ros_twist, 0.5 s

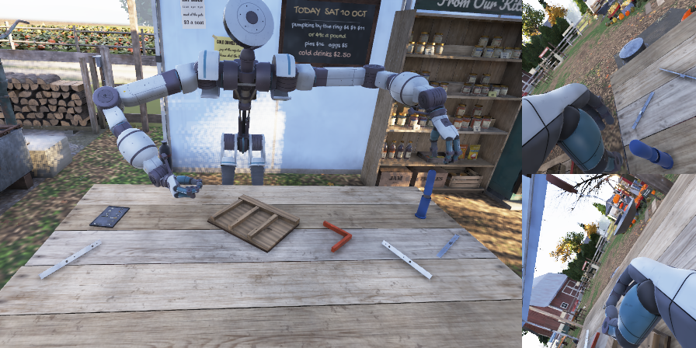R 608 -190 162, 18 98 8, 98 -17 -12, 0, tips 24 50 133, 28 65 135, 9 55 82. L 581 813 302, -1 18 -98, -98 -18 -2, 52, tips 22 -21 153, 33 -94 154, 9 -94 155. Base. Camera 1712 -74 750, -90 10 -43, 8 100 5

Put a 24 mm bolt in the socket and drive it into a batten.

right_twist: {linear: {x: 0.000, y: 0.000, z: 0.000}, angular: {x: 0.00, y: 0.00, z: 0.00}}
right_gripper: {position: 0.000}
right_thumb: {thumb_x: 0.000, thumb_y: 0.000, thumb_z: 0.000}
right_index: {index_x: 0.000, index_y: 0.000, index_z: 0.000}
right_middle: {middle_x: 0.000, middle_y: 0.000, middle_z: 0.000}
left_twist: {linear: {x: -0.006, y: -0.023, z: -0.107}, angular: {x: -0.06, y: 0.14, z: 0.03}}
left_gripper: {position: 0.052}
left_thumb: {thumb_x: 0.000, thumb_y: 0.000, thumb_z: 0.000}
left_index: {index_x: 0.000, index_y: 0.000, index_z: 0.000}
left_middle: {middle_x: 0.000, middle_y: 0.000, middle_z: 0.000}
cmd_vel: {linear: {x: 0.000, y: 0.000}, angular: {z: 0.000}}
